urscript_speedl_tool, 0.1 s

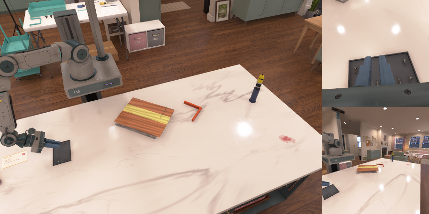R -582 980 701, 80 56 21, 25 0 -97, 12. Base. Camera 1047, -1 70 71, 100 1 0

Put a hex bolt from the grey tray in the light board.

speedl(in_tool([-0.103, -0.004, -0.016, 0.14, 0.17, -0.12]), a=5)
rq_move(227)
set_base([0.000, 0.000, 0.00])
